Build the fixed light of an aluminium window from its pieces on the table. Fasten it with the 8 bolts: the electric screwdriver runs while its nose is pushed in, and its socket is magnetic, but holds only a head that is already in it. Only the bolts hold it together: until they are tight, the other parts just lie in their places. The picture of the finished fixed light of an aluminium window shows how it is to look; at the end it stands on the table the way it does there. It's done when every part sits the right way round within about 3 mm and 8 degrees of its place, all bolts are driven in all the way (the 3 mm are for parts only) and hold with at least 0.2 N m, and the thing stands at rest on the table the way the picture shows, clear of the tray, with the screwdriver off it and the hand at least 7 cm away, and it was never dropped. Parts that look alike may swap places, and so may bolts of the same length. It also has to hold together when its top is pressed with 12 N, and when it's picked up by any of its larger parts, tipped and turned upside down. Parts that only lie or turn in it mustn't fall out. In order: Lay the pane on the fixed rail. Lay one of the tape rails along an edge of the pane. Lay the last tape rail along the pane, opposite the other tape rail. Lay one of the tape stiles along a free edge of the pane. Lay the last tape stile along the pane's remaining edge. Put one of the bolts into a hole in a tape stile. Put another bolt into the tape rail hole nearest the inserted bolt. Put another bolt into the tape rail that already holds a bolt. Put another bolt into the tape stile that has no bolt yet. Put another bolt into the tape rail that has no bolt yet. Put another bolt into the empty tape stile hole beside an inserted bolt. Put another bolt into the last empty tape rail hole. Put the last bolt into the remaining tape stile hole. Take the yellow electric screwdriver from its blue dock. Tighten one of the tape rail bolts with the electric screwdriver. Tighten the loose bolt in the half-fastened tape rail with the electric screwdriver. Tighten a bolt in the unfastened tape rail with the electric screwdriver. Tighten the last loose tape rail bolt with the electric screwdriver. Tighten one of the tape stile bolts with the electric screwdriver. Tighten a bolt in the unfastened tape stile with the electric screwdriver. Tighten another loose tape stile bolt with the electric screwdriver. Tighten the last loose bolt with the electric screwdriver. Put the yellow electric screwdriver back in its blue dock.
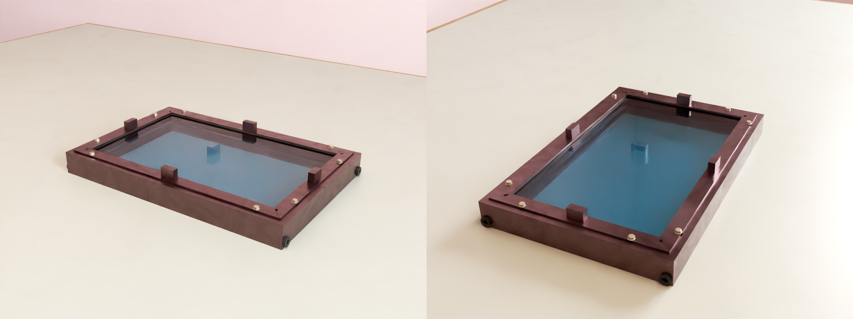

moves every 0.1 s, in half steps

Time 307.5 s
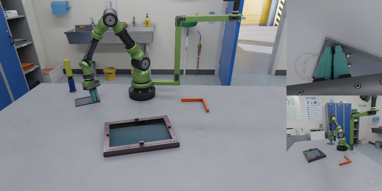C527 R422642526513599489438500422007e459523519

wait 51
R500500500
R502492500
R504480498500498500500
R505470491502496498500
R511468477506490497500
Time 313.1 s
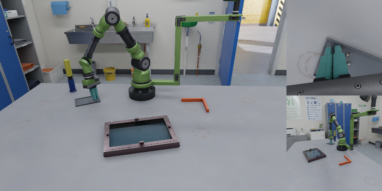C527 R423638525514599490439501421006e462521520

R521478455510480497500
R533490436513472492500
R540494425517466490500
R543492423517462488500
R548492426517460486500
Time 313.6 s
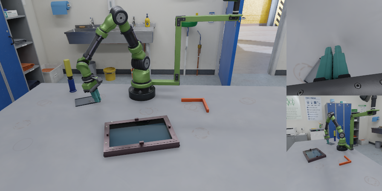C527 R430635510520598506460514409006e471521512

R550494430516462484500
R557492433514462482500
R561490437514462480500
R564490442514464478500
R564492448513464474500
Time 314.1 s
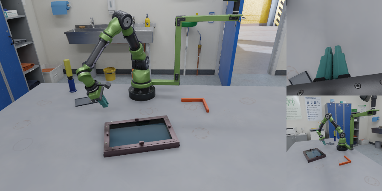C527 R447632489530590532503532405006e476526501

R567492452511464473500
R569492454511466473500
R570492458511468473500
R572490463511468471500
R577490469510470469500
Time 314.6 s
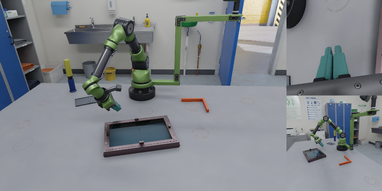C527 R466629477539576553543536417006e478532492

R581492472510472467500
R582490476510472465500
R584488480508474465500
R587488486508476463500
R590486492508478461500
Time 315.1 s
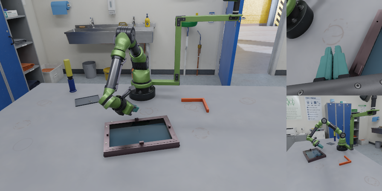C527 R487626471544559568570525433006e480540484

R590484498508480463500
R587488502508482465500
R573500504506488469500
R551512504503492477500
R527516503501496488500
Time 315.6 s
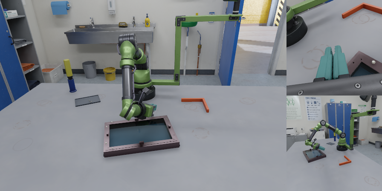C527 R511625470548538579585501448006e483547478

R508514501
hold
hold
hold
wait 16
R504502498
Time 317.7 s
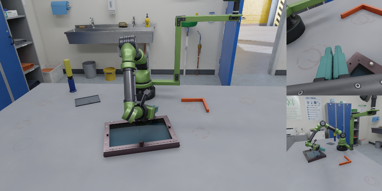C527 R512627471548537580586500448006e483548477

R507502495
R519506492
R531510488
R527512487
R517510490
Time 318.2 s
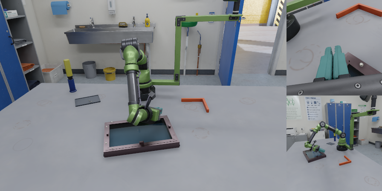C527 R517629468548537580586500449006e485551475

R507510495
R502510496
R500508498
R500506500
R498504500
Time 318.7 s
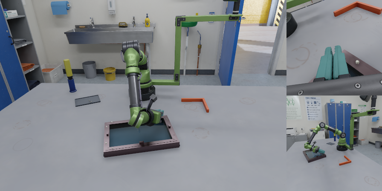C527 R518631467548537580586500448006e486553474

R498504498
R498504498
R500504500
R500504500
hold
